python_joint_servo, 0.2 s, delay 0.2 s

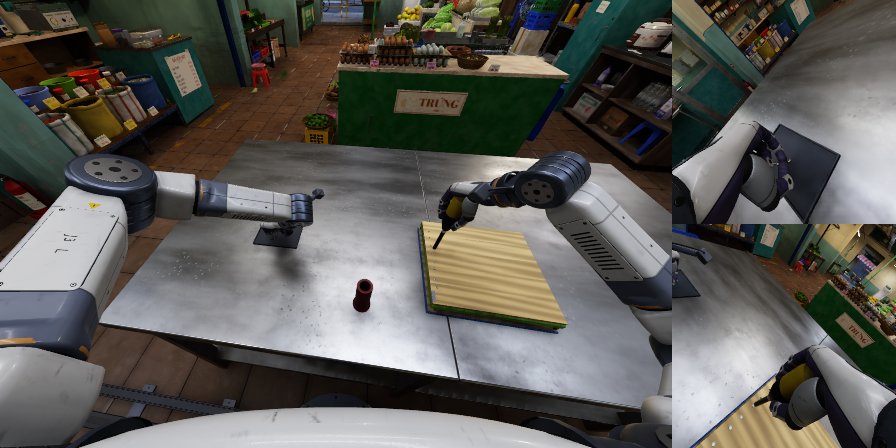R joints 34 60 -22 120 62 -80 26, 514 -284 189, 0 7 -100, 97 25 1, 27, tips 15 24 124, 23 65 125, 5 66 125, -10 43 56, -22 42 51. L joints 89 22 -120 88 55 -84 132, 602 177 24, 5 5 -100, -58 -81 -7, 0, tips 18 -40 105, 19 -54 107, 7 -44 65, -10 -42 57, -21 -41 52. Torso joints 647. Base. Head 0 48. Camera 129 0 597, 67 0 -74, 0 -100 0
right.servo_j([0.587, 1.041, -0.378, 2.093, 1.074, -1.389, 0.449])
right.gripper.move(0.027)
right.move_thumb(0.015, 0.024, 0.124)
right.move_index(0.023, 0.065, 0.125)
right.move_middle(0.005, 0.066, 0.125)
right.move_ring(-0.010, 0.043, 0.056)
right.move_little(-0.022, 0.042, 0.051)
left.servo_j([1.555, 0.385, -2.093, 1.542, 0.964, -1.475, 2.302])
left.gripper.move(0.000)
left.move_thumb(0.018, -0.040, 0.105)
left.move_index(0.019, -0.054, 0.107)
left.move_middle(0.007, -0.044, 0.065)
left.move_ring(-0.010, -0.042, 0.057)
left.move_little(-0.021, -0.041, 0.052)
torso.move(0.647)
base.move(0.000, 0.000, 0.000)
head.move(0.001, 0.837)

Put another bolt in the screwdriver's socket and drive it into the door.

right.servo_j([0.590, 1.041, -0.378, 2.095, 1.074, -1.391, 0.450])
right.gripper.move(0.012)
right.move_thumb(0.016, 0.053, 0.114)
right.move_index(0.022, 0.053, 0.121)
right.move_middle(0.006, 0.053, 0.120)
right.move_ring(-0.010, 0.044, 0.056)
right.move_little(-0.021, 0.041, 0.052)
left.servo_j([1.555, 0.386, -2.093, 1.543, 0.964, -1.474, 2.302])
left.move_thumb(0.018, -0.043, 0.104)
left.move_index(0.019, -0.051, 0.106)
left.move_ring(-0.011, -0.042, 0.057)
